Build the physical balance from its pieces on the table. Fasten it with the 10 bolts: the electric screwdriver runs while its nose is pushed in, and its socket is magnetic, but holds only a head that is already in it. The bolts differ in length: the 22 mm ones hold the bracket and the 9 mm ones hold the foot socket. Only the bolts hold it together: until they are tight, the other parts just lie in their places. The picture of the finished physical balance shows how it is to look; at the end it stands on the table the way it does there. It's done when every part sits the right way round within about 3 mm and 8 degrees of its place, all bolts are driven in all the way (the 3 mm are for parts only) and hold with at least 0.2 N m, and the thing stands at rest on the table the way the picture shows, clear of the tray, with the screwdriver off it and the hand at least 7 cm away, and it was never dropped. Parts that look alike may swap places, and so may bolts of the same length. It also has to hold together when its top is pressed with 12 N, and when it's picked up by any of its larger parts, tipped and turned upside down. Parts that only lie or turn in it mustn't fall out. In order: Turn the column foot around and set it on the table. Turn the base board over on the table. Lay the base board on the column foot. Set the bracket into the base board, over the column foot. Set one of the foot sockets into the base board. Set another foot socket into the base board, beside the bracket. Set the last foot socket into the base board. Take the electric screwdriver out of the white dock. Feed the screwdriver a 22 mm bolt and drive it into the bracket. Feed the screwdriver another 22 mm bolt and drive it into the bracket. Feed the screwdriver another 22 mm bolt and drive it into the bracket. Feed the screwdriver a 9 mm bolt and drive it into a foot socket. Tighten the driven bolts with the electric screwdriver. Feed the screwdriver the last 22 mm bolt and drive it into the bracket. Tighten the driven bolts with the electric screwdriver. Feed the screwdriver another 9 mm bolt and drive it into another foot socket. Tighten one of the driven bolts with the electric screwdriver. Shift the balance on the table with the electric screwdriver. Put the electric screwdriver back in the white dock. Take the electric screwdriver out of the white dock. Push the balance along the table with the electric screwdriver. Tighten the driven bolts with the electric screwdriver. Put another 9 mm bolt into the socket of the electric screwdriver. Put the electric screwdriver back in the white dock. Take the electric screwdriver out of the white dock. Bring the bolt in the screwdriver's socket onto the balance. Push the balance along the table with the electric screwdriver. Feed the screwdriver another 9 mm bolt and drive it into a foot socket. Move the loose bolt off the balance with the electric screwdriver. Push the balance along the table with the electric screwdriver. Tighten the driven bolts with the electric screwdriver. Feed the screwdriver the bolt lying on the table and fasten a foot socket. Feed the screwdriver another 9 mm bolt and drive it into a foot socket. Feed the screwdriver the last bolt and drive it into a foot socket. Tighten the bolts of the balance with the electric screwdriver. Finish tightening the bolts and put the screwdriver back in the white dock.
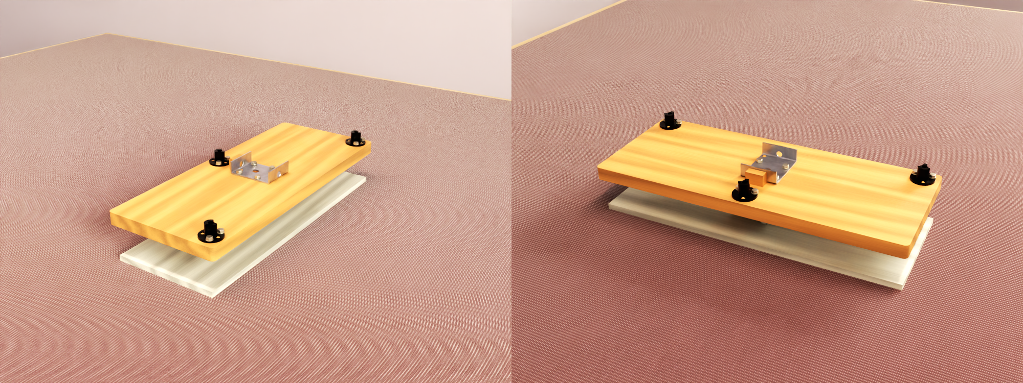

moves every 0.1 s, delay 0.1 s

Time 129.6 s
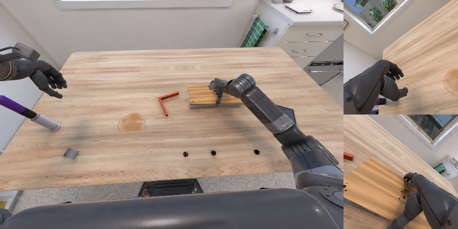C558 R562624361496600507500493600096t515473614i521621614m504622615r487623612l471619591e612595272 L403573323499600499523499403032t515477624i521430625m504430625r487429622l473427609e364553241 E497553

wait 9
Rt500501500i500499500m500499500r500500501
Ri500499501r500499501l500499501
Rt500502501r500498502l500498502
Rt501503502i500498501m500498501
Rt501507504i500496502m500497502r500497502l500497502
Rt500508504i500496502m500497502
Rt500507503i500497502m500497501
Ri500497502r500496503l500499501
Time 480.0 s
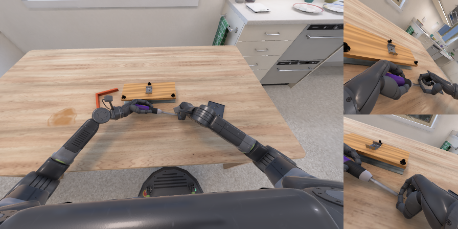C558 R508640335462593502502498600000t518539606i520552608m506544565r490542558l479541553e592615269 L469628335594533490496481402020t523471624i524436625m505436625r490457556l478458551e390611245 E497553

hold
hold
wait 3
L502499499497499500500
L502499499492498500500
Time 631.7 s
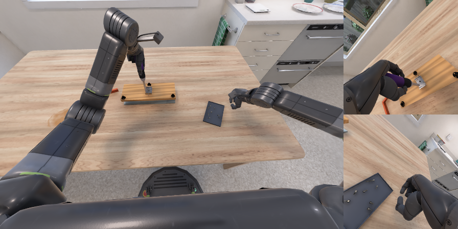C557 R583625347499600500507500600001t517535606i518559608m506543574r490541566l478539560e634563264 L466588370493599492507492401023t515472623i523434625m506434624r490458557l478459551e430586304 E497553

Lr500499499
hold
hold
Lr500499499
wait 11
L497501499500500498500
L493500498500500496500e490501497
L489500498501500494500e482501495
R499498499 L485500498501500491500
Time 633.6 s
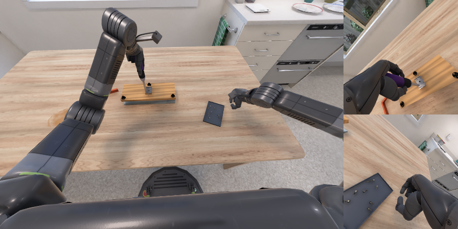C557 R583625347499600500507500600001t517535606i518559608m506543574r490541566l478539560e634563264 L465588370496600492507492401023t515472623i523434625m506434624r490458556l478459551e426586303 E497553

L483501498501500489500
L483501498500500489500
L484502499500500490500
L484503499501500489500
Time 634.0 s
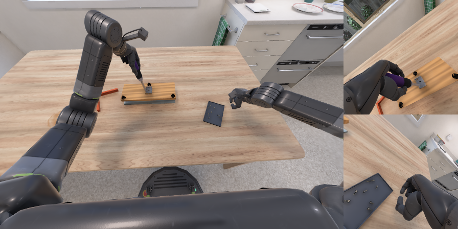C557 R582627345500600500507500600001t517535606i518559608m506543574r490541566l478539560e632565262 L459590368509599493505492400023t515472623i523434625m506434624r490458556l478459551e420591298 E497553

L484503498501500489500
L483504498501500489500
L485504499501500489500
L486504499500500490500
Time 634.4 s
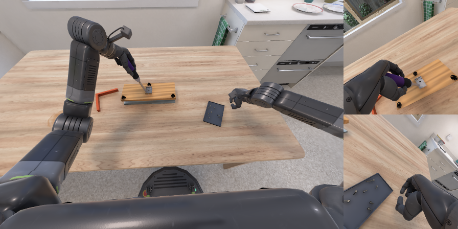C557 R582627345500600500507500600001t517535606i518559608m506543574r490541566l478539560e632565262 L453592368525597494504492400023t515472623i523434625m506434624r490458556l478459551e416596293 E497553

L488502499500500493500t501479493
L492498498501500496500
L495491498501500498500
L497484498
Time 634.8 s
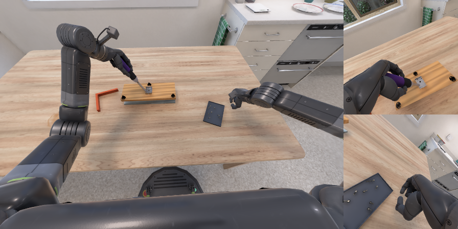C557 R582627345500600500507500600001t517535606i518559608m506543574r490541566l478539560e633565262 L450593367533594493503492400023t515472623i523434625m506434624r490458556l478459551e414598291 E497553

L497481498
L498484498
L498487499
hold
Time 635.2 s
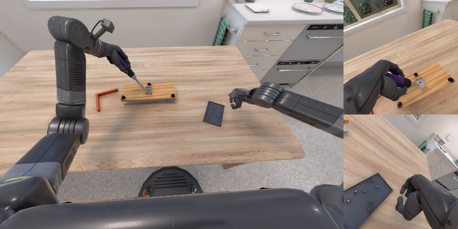C557 R582627345500600500507500600001t517535606i518559608m506543574r490541566l478539560e633565262 L449587367534594494503492400023t515472623i523434625m506434624r490458556l478459551e414595293 E497553

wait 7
Li499511497
hold
hold
hold
hold
hold
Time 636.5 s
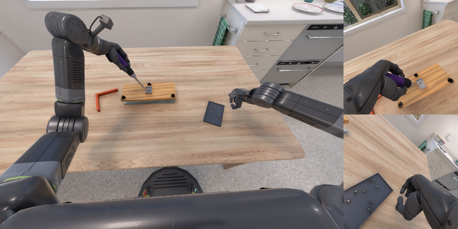C557 R582627345500600500507500600001t517535606i518559608m506543574r490541566l478539560e633565262 L449586367534594494503492400023t515472623i523434625m506434624r490457556l478459551e414594293 E497553

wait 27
R498499499500502500500
R497499499501506500500e498499505
R494500499503511501500
R492499500504516502500
R489502498505522502500
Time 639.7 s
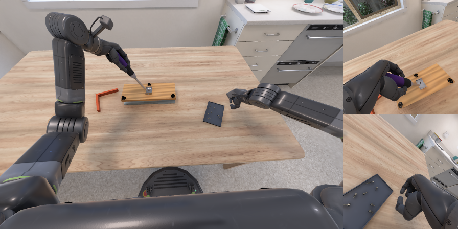C557 R582625347499600502515498599001t517535606i518559608m506543574r490541566l478539560e634563265 L450583369534594494503492400023t515472623i523434625m506434624r490457556l478459551e415591295 E497553

R487502498506526502500
R486502498506528503500
R486502499506529503500
R486503499506530504500
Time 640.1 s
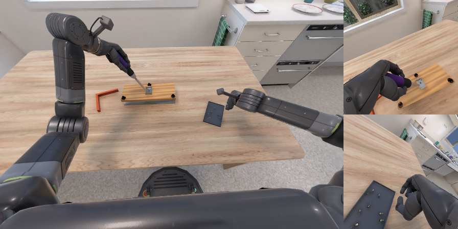C557 R578627347497599510547493588001t517535606i518559608m506543574r490541566l478539560e629570272 L450584369534594494503492400023t515472623i523434625m506434624r490457556l478459551e415592295 E497553

R486504499506530505500e477522526
R486503499506529506500
R486502499506529506500
R486502499505529506500
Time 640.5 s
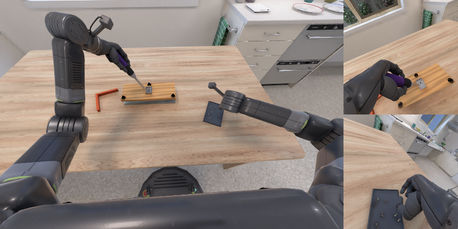C557 R571630345496598519579491561001t517535606i518559608m506543574r490541566l478539560e620581279 L449586367534594494503492400023t515472623i523434625m506434624r490457556l478459551e414594293 E497553

R487503499505527506500
R489503499504523506500
R491502499504518505500e484510510 Li498511496
R494501499503512503500e490499510
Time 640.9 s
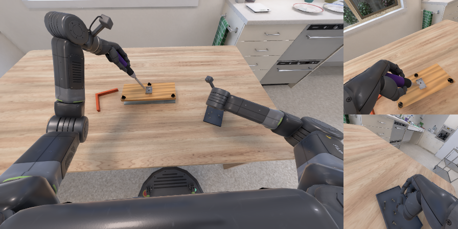C557 R566632345497596528596496527001t517535606i518559608m506543574r490541566l478539560e610589285 L449586367534594494503492400023t515472623i523434625m506434624r490457556l478459551e414594293 E497553

R497500499502508502500e496492509
Lt502479494
R499499499
hold
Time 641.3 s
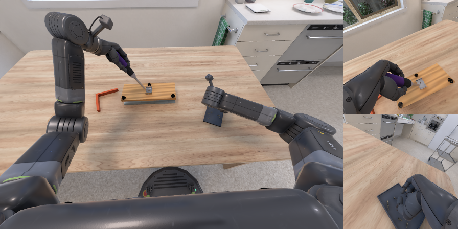C558 R566630348497595531599498514001t517535606i518559608m506543574r490541566l478539560e609586290 L450583369534594494503492400023t515472623i523434624m506434624r490457556l478459551e416591295 E497553

hold
hold
hold
hold
hold
hold
hold
hold
hold
hold
Lt502479493i499511497
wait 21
R500500499
R500502500
R500506501
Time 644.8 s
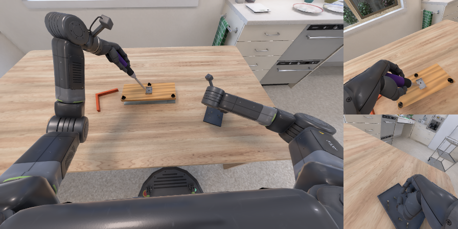C558 R566630348497595531599499514001t517535606i518559608m506543574r490541566l478539560e609586290 L450583369534594494503492400023t515472624i523434625m506434624r490457556l478459551e416591295 E497553

R501511503500499500500
R501514503
R500514502500499500500
R499511500
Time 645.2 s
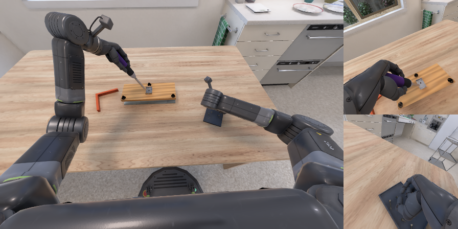C558 R566636349497595530599499515001t517535606i518559608m506543574r490541566l478539560e608588290 L450583369534594494503492400023t515472624i523434625m506434624r490457556l478459551e416591295 E497553

R499507500
R500504499
hold
hold
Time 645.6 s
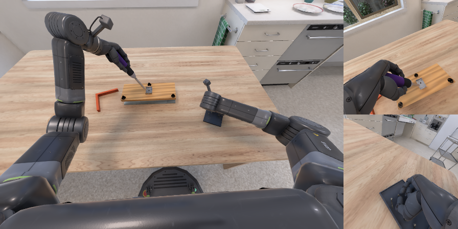C558 R566638349497595530599499516001t517535606i518559608m506543574r490541566l478539560e608589289 L450583369534594494503492400023t515472624i523434625m506434624r490457556l478459551e416591295 E497553

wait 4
R500500499
hold
R500501499
R500501500
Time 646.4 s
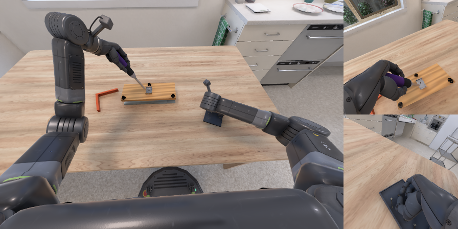C558 R566639349497595530599499515001t517535606i518559608m506543574r490541566l478539560e608589289 L450583369534594494503492400023t515472624i523434625m506434624r490457556l478459551e416591295 E497553

R500501499
R499501499
R499501499
hold
R500499499t500499501
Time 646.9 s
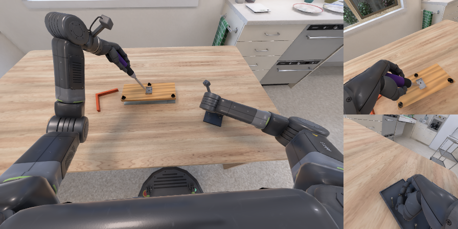C558 R566639349497595530599499515001t518536606i518559608m506543574r490541566l478539560e608589289 L450583369534594494503492400023t515472624i523434625m506434624r490457556l478459551e416591295 E497553

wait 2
Rt500499501
hold
Rt500499501
hold
R500500499
R500502499t500501501i500498500
Rt500504500i501495500
hold
Ri500495500
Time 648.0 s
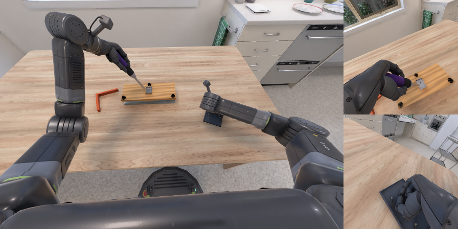C558 R566639349496595531599499516000t518538606i519556608m506543574r490541566l478539560e608589289 L450583369534594494503492400023t515472624i523434625m506434624r490457556l478459551e416591295 E497553

Ri500496500
Rt500499500i500499500
Rt500501499i501497499m500500498r500500497l501501498
Rm500500497
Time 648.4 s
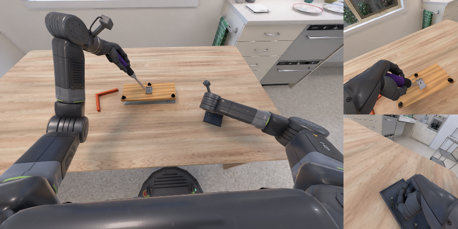C558 R566639349496595531599499515000t518539606i519553607m506543574r490541566l478539560e608589289 L450583369534594494503492400023t515472624i523434625m506434624r490457556l478459551e416591295 E497553

Rm500500497r500500497l501500497
R500498499m500500497r500500497l500500498
R500495499m500500497l500500498
R500492500t500502500m500500497r500501498l500500498
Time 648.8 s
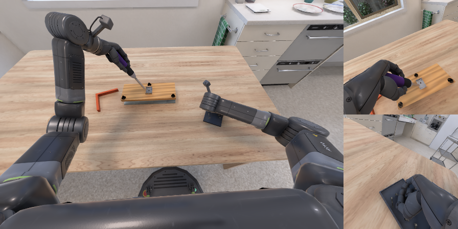C558 R566639349497595530599499516000t518539605i520551607m506543570r490541562l479539556e608589289 L450583369534594494503492400023t515472624i523434625m506434624r490457556l478459551e416591295 E497553

R500491500i500498499m500501498r500501498l500501498
R500499499m500501498
Rl500501499
hold
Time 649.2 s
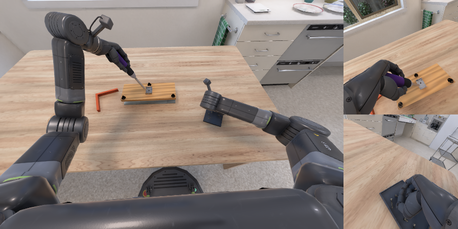C558 R566638349497595530599499516000t518540605i520551607m506544567r490541559l479540554e608589289 L450583369534594494503492400023t515472624i523434625m506434624r490457556l478459551e416591295 E497553

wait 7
R500497499
R500494499
R500491498m500500501
R501488497t499500500i500501500m500499503r500500502l501499502
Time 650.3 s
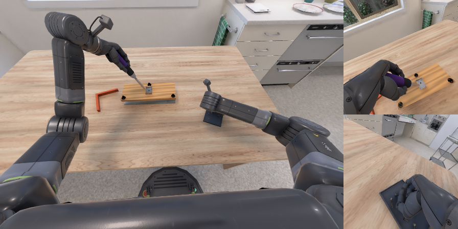C558 R566637349496595530599499516000t518540606i520551607m506544566r490541559l479541554e608589289 L450583369534594494503492400023t515472624i523434625m506434624r490457556l478459551e416591295 E497553

R501486497t499497501i499506501m500499504r499500504l500499504
R501485497501500500500t500496501i499507501m500500503r500499503
R500487498i499506500m500500502r500500502l500500503 Li499512496
R500488498t500497500m500500502r500500502
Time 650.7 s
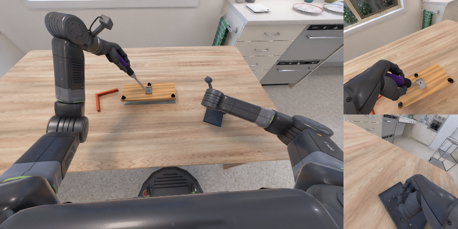C558 R566632348497595531599499516000t518537606i519557608m506543570r490541563l478540557e609587289 L450583369534594494503492400023t515472624i523434625m506434624r490457556l478459551e416591295 E497553

R499492499m500500502
Rt500499500m500500502r500500502l500499501
Rm500500502
Rm500500502r500499501
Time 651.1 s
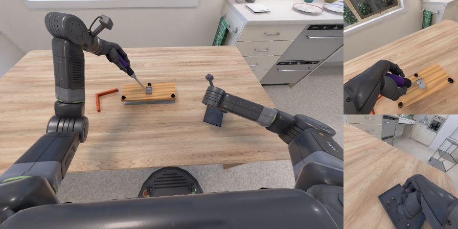C558 R566630348496595531599499516002t518535606i518559608m506543573r490541565l479539559e609587290 L450583369534594494503492400023t515472624i523434625m506434624r490457556l478459551e416591295 E497553

Rr500499501
hold
hold
hold
hold
hold
Lm501508497
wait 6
Lt502479493
hold
hold
hold
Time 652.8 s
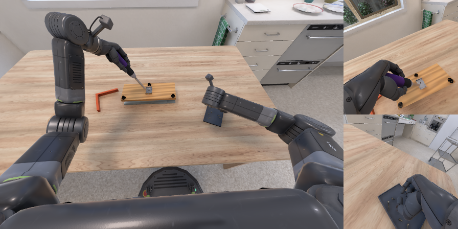C558 R566630348497595531599499516002t518535606i518560608m506543574r490540566l479539559e609587290 L450583369534594494503492400023t515472624i524434625m507434624r490457556l478459551e416591295 E497553

hold
hold
hold
hold
hold
Lt503479493
hold
hold
Lt502479493
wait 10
R500499499500499500500
R499501501500498500500
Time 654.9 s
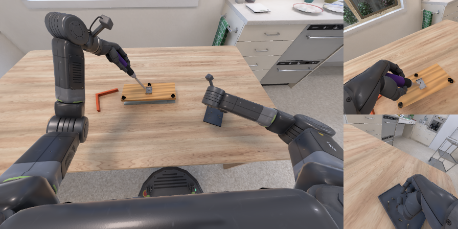C558 R566630348497595531599499516002t518535606i518560608m506543574r490540566l479539559e609587290 L450583369534594494503492400023t516472624i524434625m507434624r490457556l478459551e416591295 E497553

R499504502500496500500
R498510504500493500500
R498513506500491500500
R498514505501492500500
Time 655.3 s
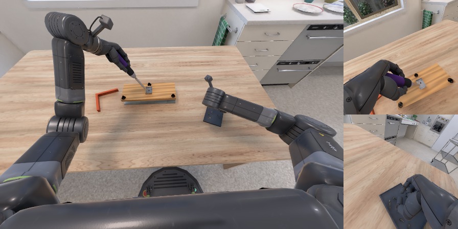C558 R566632349495595531598499521002t518535606i518560608m506543574r490540566l479539559e610587289 L450583369534594494503492400023t516472624i524434625m507434624r490457556l478459551e416591295 E497553

R498511503501495500500e501499499
R499508501500497500500
R499504500
hold
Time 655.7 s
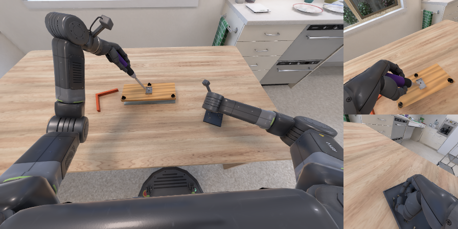C558 R565637351492595530596498529002t518535606i518560608m506543574r490540566l479539559e610587288 L450583369534594494503492400023t516472624i524434625m507434624r490457556l478459551e416591295 E497553

hold
hold
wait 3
R501499500 Li498511497
R501500500
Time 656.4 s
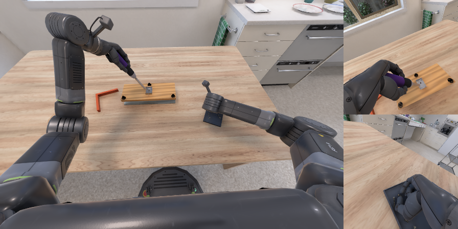C558 R565638351492595530596499529002t518535606i518560608m506543574r490540566l479539559e610587288 L450583369534594494503492400023t516472624i524434625m507434624r490457556l478459551e416592295 E497553

hold
R500501499
R500501498
R500501498 Lm499508497
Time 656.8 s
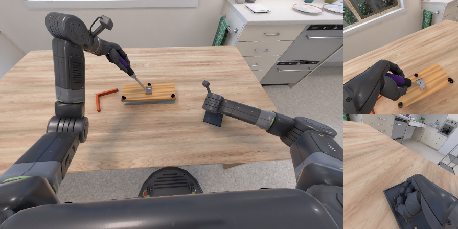C558 R565639351492595530596499529002t518535606i518560608m506543574r490540566l479539559e610588288 L450583369534594494503492400023t516472624i523434625m507434624r490457556l478459551e416592295 E497553

R500501499
hold
R500501500
hold
R500499499
hold
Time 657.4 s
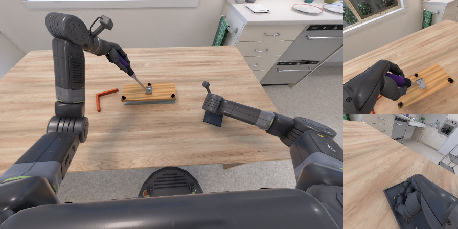C557 R565640351492595530596499529001t518535606i518560608m506543574r490540566l479539559e610588288 L450584369534594494503492400023t516472624i523434625m506434624r490457556l478459551e416592295 E497553

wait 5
Rt499500501
R500501499t499499501
Rt499504500i500495500
Rt500504500 Lt501479493
Ri501495500
Ri501495500
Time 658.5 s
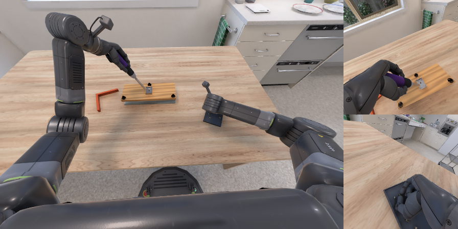C557 R565640351492595530596499529000t517538606i519556608m506543574r490540566l479539559e610588288 L450583369534594494503492400023t515472624i523434625m506434624r490457556l478459551e416592295 E497553

hold
Rt500499500i500498499
Rt500501499i500498498m500500497r500500497l500501498
Rl501500497
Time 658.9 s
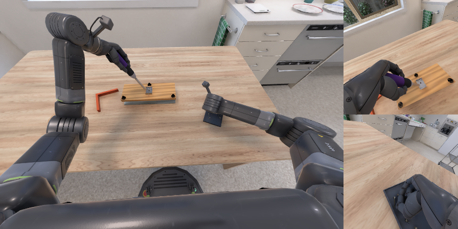C557 R565640351492595530596499529000t518539606i519552607m506543574r490540566l479539559e610588288 L450584369534594494503492400023t515472624i523434625m506434624r490457556l478459551e416592295 E497553

R500499499i500498499m500500497r500500497l501500497
R500496499t500502500m500500497r500500497l501500498
R500493499m500500497l500501498
R500491499m500500497r500501498
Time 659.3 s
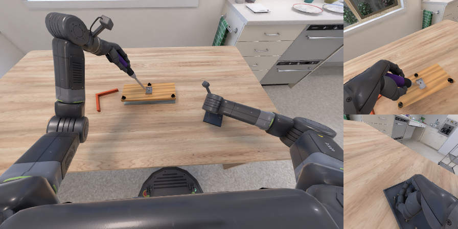C558 R565639351492595530596499529000t518539606i519552607m507543570r490540562l479539556e610588288 L450584369534594494503492400023t515472624i523434625m506434624r490457556l478459551e416592295 E497553

R500491499t500502499i500497499m500500497r500501498l500501498
R500493499m500501498
Rr500501499
hold
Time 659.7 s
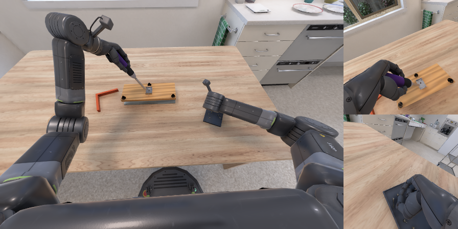C558 R565637351492595530596499529000t518539606i519552608m507544567r490541560l479540554e611587288 L450583369534594494503492400023t515472624i523434625m506434624r490457556l478459551e416591295 E497553

hold
hold
R499498499
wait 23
Le487493498
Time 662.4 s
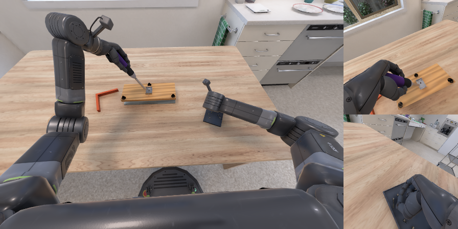C558 R565636351492595530596499529000t518539606i519551608m507544566r490541559l479541554e611587288 L450583369534594494503492400023t515472624i523434625m506434624r490457556l478459551e416592295 E497553

Le475486495
Le469480494
Le470478494
Le471476494
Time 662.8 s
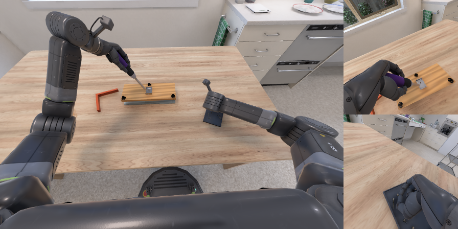C557 R565636351492595530596499529000t518539606i519551608m507544566r490541559l479541554e611587288 L450584369533594494503492400023t515472624i523434625m506434624r490457556l478459551e405585293 E497553

Le474475494
Le476474494
Le482478495
hold
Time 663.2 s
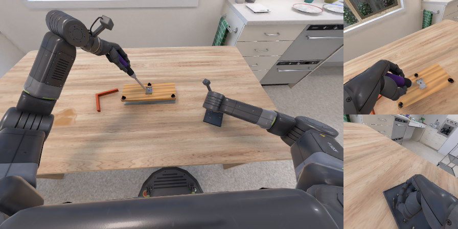C558 R565636351492595530596499529000t518539606i519551608m507544566r490541559l479541554e611587288 L450584369533594494503492400023t515472624i523434625m506434624r490457556l478459551e397577291 E497553

hold
hold
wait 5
R499499499500499500500 L501498497500500499500
R496499498500497500500 L504499495499499498500
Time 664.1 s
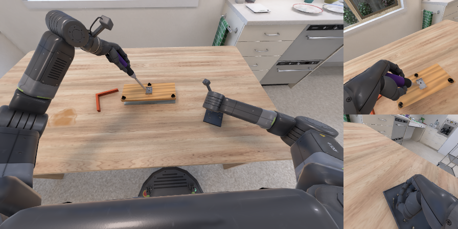C558 R565636351492595530596499529000t518539606i519551608m507544566r490541559l479541554e611587288 L450584369534594494503492400023t515472624i523434625m506434624r490457556l478459551e395574291 E497553

R490499496501493500500 L508500490498499495500
R484500495501488501500 L512501484498498492500
R478500493500483501500 L517503478497497489500
R473498492500479501500 L521506472496497486500
